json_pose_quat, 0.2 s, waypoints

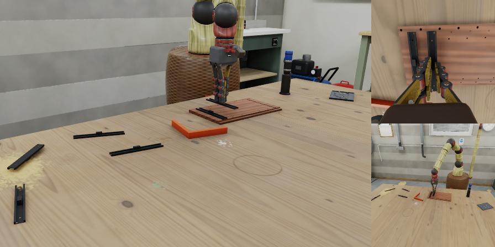R 587 -61 66, -1 1 -100, -45 89 1, 7. Base. Camera 1807 -414 389, -93 17 -32, 18 98 2
{"arm": {"position": [0.587, -0.061, 0.066], "rotation": [0.002, 0.232, -0.973, -0.003], "gripper": 0.007}, "base": [0.000, 0.000, 0.000]}

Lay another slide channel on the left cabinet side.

{"arm": {"position": [0.587, -0.063, 0.049], "rotation": [-0.003, 0.228, -0.974, -0.002], "gripper": 0.005}}
